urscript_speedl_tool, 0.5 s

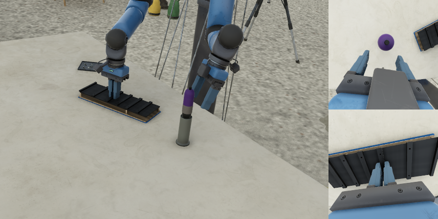R -128 698 1360, 0 100 0, -87 0 50, 10. L 171 575 1137, -31 94 -13, -38 0 92, 75. Base. Camera 735, 5 48 88, 100 -9 0

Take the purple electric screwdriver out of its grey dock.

speedl(in_tool([-0.001, 0.000, -0.015, 0.00, 0.00, 0.00]), a=5) # right
rq_move(192) # right
speedl(in_tool([0.000, 0.000, 0.000, 0.00, 0.00, 0.00]), a=5) # left
rq_move(51) # left
set_base([0.000, 0.000, 0.000])
